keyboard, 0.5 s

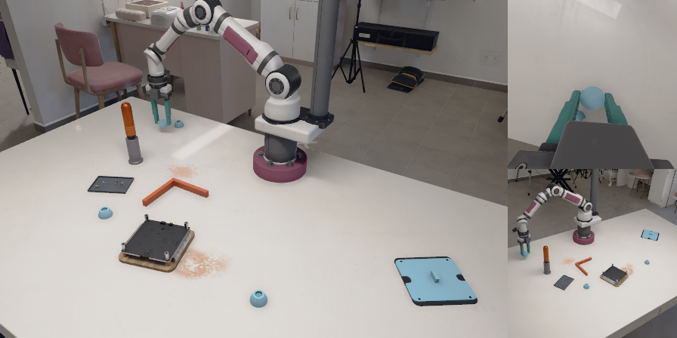R -333 643 1348, -1 100 0, -96 -1 27, 37. Camera 1455, 0 53 85, 100 0 0

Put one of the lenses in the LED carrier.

> d17 r53 s72 e5 x5
